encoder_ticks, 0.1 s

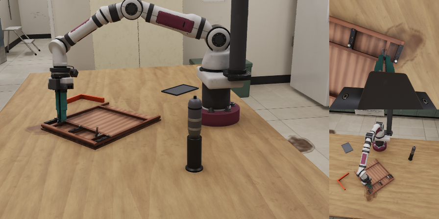R joints 8 64 57 -4 68 -90, 544 -26 795, 5 21 -98, 83 -56 -8, 6. Camera 360 1285 1254, -13 -94 -33, -99 14 -2
2141,2778,2700,2001,2827,1024,6

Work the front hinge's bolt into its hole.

2140,2780,2695,1996,2833,956,0
